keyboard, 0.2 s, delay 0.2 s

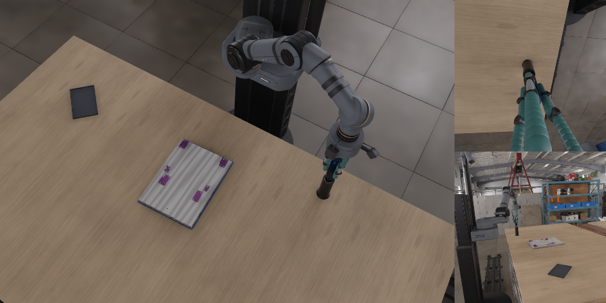R 360 1306 767, -1 100 -1, -25 1 97, 30. Base. Camera 1475, 1 84 54, 100 -2 0

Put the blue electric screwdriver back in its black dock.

> d1 f6 x21
